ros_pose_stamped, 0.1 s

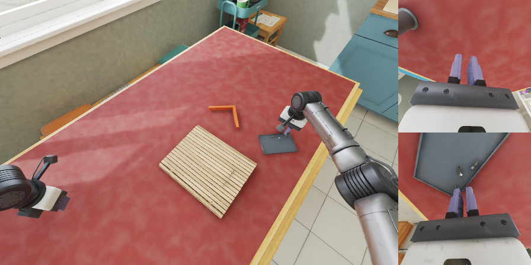R 653 -387 37, -5 3 -100, 64 77 -1, 10. L 330 420 129, 0 0 -100, -15 -99 0, 16. Base. Head 0 58. Camera 229 0 679, 54 0 -84, 0 -100 0
right_pose: {position: {x: 0.6528, y: -0.3871, z: 0.0373}, orientation: {x: -0.339, y: -0.940, z: -0.004, w: 0.026}}
right_gripper: {position: 0.0102}
left_pose: {position: {x: 0.3303, y: 0.4202, z: 0.1292}, orientation: {x: -0.997, y: 0.077, z: 0.000, w: 0.000}}
left_gripper: {position: 0.0158}
base: {forward: 0.0000, left: 0.0000, turn_left: 0.000}
head: {pan: -0.004, tilt: 1.006}

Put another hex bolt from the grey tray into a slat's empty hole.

right_pose: {position: {x: 0.6418, y: -0.3780, z: 0.0343}, orientation: {x: -0.339, y: -0.940, z: -0.004, w: 0.026}}
left_pose: {position: {x: 0.3301, y: 0.4202, z: 0.1292}, orientation: {x: -0.997, y: 0.077, z: 0.001, w: 0.000}}
base: {forward: 0.0001, left: 0.0001, turn_left: 0.000}
head: {pan: -0.007, tilt: 1.006}
